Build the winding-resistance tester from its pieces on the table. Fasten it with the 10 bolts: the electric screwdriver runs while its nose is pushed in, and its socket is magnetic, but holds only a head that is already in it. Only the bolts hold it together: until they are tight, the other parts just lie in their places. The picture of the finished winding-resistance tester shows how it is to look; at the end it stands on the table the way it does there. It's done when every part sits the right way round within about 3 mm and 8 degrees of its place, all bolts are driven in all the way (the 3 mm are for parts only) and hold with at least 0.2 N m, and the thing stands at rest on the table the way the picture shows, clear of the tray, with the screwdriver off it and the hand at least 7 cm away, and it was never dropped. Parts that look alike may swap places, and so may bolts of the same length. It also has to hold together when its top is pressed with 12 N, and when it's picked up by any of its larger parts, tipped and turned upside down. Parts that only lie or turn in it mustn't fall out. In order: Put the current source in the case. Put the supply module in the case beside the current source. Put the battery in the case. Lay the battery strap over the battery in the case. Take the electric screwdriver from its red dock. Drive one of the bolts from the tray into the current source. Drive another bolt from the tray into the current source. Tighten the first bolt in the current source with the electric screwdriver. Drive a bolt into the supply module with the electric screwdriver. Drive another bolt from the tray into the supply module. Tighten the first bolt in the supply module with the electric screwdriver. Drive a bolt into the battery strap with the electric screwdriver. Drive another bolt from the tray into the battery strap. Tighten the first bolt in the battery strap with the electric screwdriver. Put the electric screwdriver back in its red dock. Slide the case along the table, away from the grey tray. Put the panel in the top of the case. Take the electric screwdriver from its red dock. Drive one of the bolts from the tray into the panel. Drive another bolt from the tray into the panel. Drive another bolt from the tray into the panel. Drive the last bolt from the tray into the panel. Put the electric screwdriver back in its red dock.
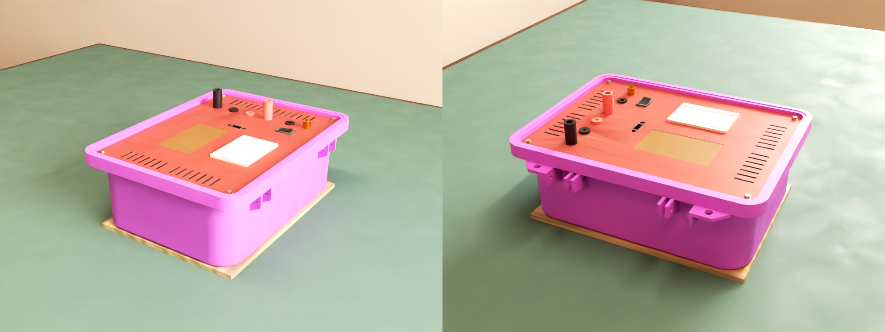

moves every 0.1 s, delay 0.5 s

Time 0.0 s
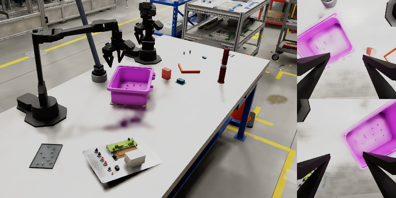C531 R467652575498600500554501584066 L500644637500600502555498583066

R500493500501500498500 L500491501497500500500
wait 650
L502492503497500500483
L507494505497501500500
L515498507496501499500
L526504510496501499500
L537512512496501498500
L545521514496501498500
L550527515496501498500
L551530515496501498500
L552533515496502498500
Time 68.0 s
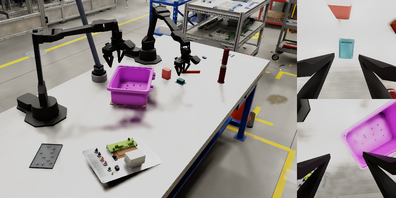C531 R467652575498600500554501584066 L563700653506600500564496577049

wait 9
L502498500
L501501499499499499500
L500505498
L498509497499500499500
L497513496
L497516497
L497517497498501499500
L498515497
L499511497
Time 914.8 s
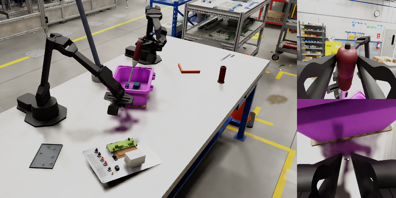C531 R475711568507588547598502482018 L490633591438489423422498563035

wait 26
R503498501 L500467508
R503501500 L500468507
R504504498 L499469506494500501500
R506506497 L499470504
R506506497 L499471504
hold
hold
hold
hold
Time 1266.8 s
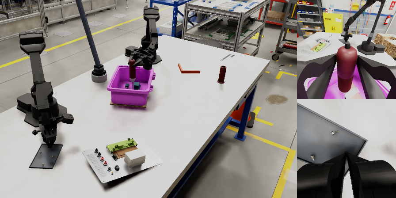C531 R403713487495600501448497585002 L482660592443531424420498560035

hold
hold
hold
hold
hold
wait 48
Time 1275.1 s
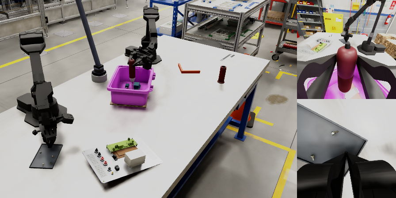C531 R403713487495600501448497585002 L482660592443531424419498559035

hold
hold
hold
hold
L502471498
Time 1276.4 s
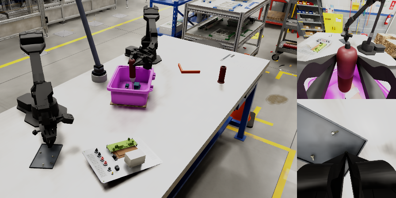C531 R403713487495600501448497585002 L482660592443531424420498559035

hold
hold
L498471499
L498469500
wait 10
L497469501
hold
hold
hold
hold
hold
hold
hold
hold
L497470501
L497472503
L497474504
L497475504
hold
hold
hold
hold
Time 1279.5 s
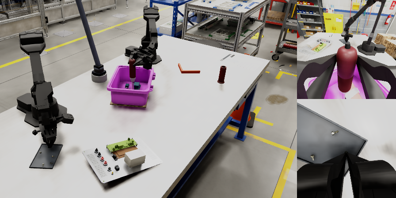C531 R403713487495600501448497585002 L482660592443531424419498559035

hold
hold
hold
L498474503
L498476504
L499476504
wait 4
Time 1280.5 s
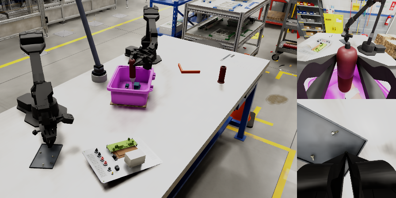C531 R403713487495600501448497585002 L482660592443530423419498559035

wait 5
L499474502
L499473502
hold
hold
L499472502
hold
hold
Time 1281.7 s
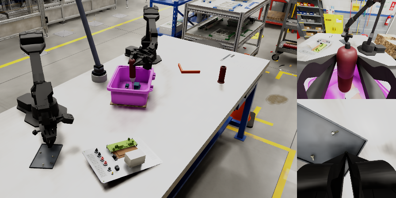C531 R403713487495600501448497585002 L482660592443530423419499559035

hold
hold
hold
L500474501
L500476499
L501477499
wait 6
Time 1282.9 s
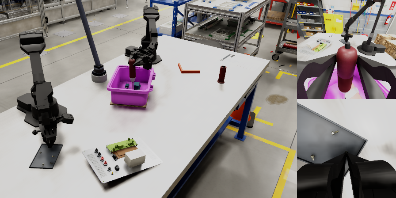C531 R403713487495600501448497585002 L482660592443530423419499559035

hold
hold
hold
hold
hold
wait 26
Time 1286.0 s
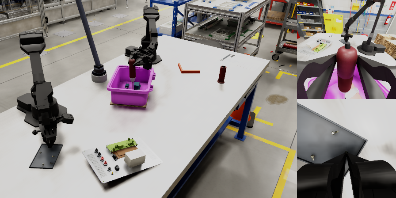C531 R403713487495600501448497585002 L482660592443530424420499559035

hold
hold
hold
hold
hold
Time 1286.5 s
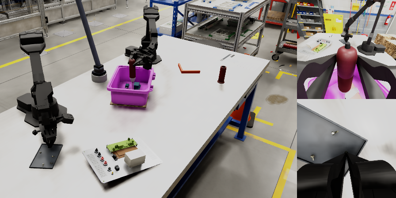C531 R403713487495600501448497585002 L482660592443530424420499559035

hold
hold
hold
hold
hold
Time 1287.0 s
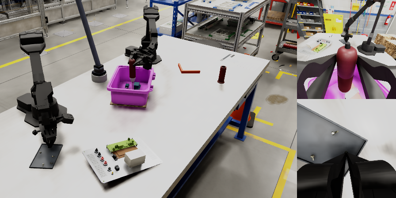C531 R403713487495600501448497585002 L482660592443530424420499559035

hold
hold
hold
hold
hold
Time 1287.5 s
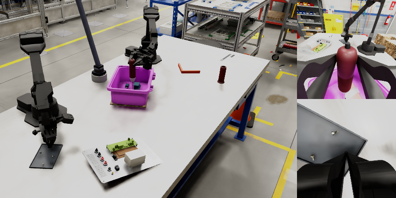C531 R403713487495600501448497585002 L482660592443530424420499559035

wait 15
L500476500
L500475501
hold
hold
hold
hold
hold
hold
hold
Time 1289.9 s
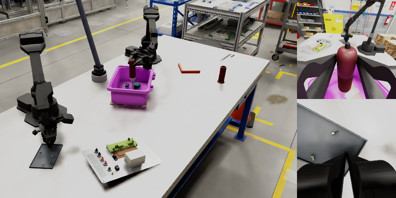C531 R403713487495600501448497585002 L482660592443530424420499559035

hold
hold
L500474500
L499474500
hold
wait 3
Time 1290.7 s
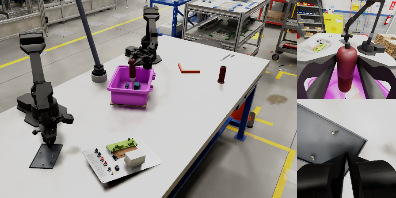C531 R403713487495600501448497585002 L482660592443530424420499559035

hold
hold
hold
hold
L499475500
L500478502
L500479503
L500480503
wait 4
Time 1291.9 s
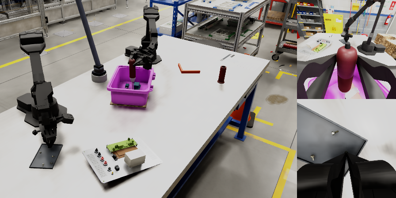C531 R403713487495600501448497585002 L482660593443530424420499559035

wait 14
L501478503
L502478503
L502478504
L503478504
L504478504
L504478504
hold
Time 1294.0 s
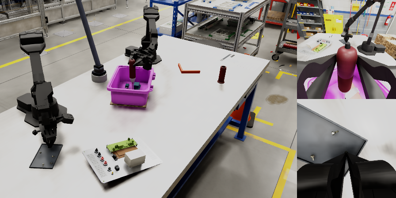C531 R403713487495600501448497585002 L482661593443530423420499559035

hold
hold
hold
hold
hold
hold
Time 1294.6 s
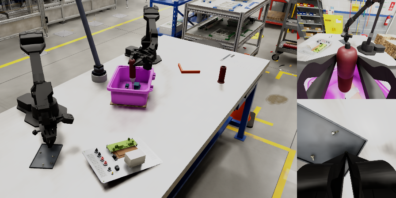C531 R403713487495600501448497585002 L482661593443529424420499560035

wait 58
L504478501
L503478499
L503477497
L503477495
hold
hold
hold
hold
hold
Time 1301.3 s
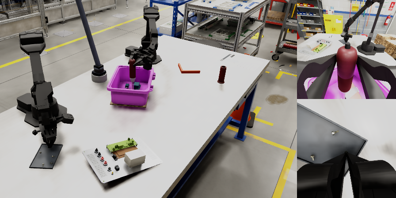C531 R403713487495600501448497585002 L482661593443530424420499560035

hold
hold
hold
hold
hold
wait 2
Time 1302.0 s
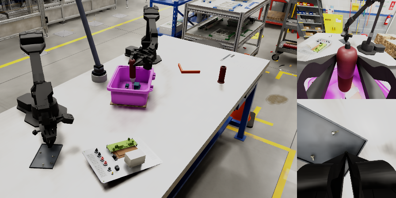C531 R403713487495600501448497585002 L482661593443530424420499560035

hold
hold
hold
hold
hold
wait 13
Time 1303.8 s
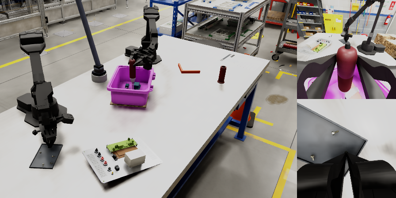C531 R403713487495600501448497585002 L482661593443530424420499560035

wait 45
L503477499
L504477500
L504478502
L504478503
L505478505
L504478506
hold
hold
hold
hold
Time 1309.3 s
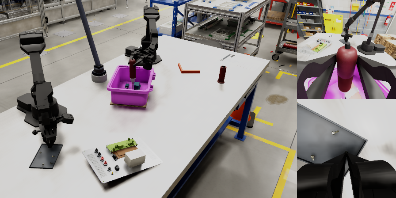C531 R403713487495600501448497585002 L483661593443530424420498560035

hold
hold
hold
hold
hold
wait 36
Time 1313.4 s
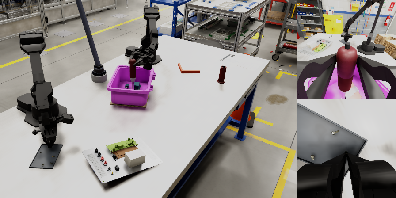C531 R403713487495600501448497585002 L483661594443529424420499560035

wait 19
L504479502
hold
hold
hold
L503479503
L502479503
L501480503
hold
hold
hold
hold
hold
hold
hold
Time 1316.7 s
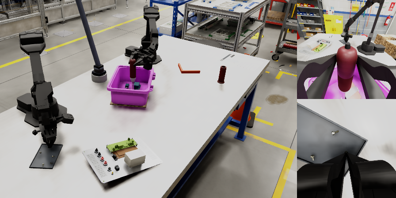C531 R403713487495600501448497585002 L483661594443529423420499559035

hold
hold
hold
hold
hold
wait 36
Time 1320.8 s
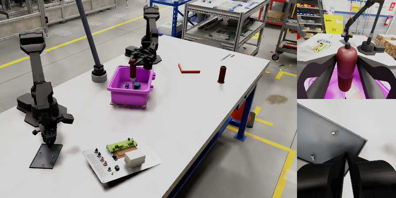C531 R403713487495600501448497585002 L483661594443529423420499559035

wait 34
L501481503
L501482503
L502483504
L502484504
L503485504
L504486504
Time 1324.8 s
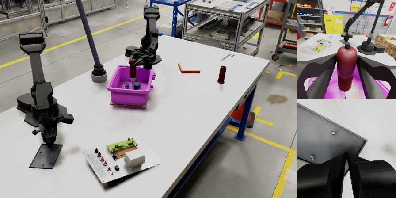C531 R403713487495600501448497585002 L483661594443529423420499559035

L504487504
L504488504
L504489504
L505490504
L506491504
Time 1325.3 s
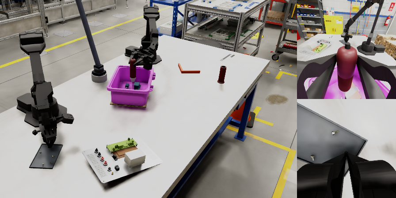C531 R403713487495600501448497585002 L483661594443529423420499560035

hold
hold
hold
hold
hold
